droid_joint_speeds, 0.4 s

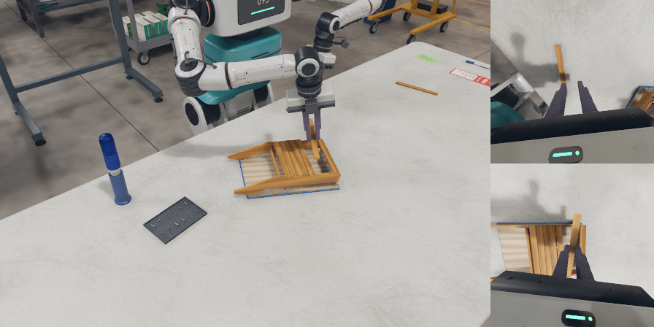R joints 74 31 -69 85 -97 91 -90, 521 -112 123, 0 22 -97, 62 76 18, 16. L joints 77 55 -93 141 -105 75 -20, 278 130 73, 0 -21 -98, 96 -27 6, 29. Torso joints 325. Base. Camera 1158 -874 809, -61 48 -63, 62 78 0

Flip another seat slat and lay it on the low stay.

[0.13, -0.25, -0.25, -0.28, -0.24, 0.16, -0.31, 0.90, 0.05, -0.41, -0.25, -0.01, -0.15, 0.39, 0.33, 0.78, -0.006, 0.000, 0.000, 0.000]
